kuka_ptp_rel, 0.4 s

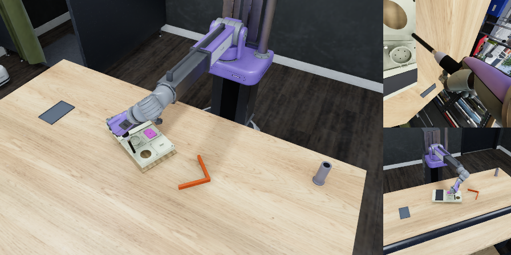R joints -4 95 270 -51 -84 -21, 812 -123 184, -39 -83 -41, 86 -17 -48, 0, tips 36 65 102, 19 31 74, 5 29 74, -8 26 69, -19 28 65. Torso joints 520. Base. Camera 1409 559 1021, -61 -35 -71, -50 87 1

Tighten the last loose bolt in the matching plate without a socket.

PTP_REL {A1 -0.07, A2 -0.13, A3 -1.8, A4 -1.11, A5 0.36, A6 0.62}
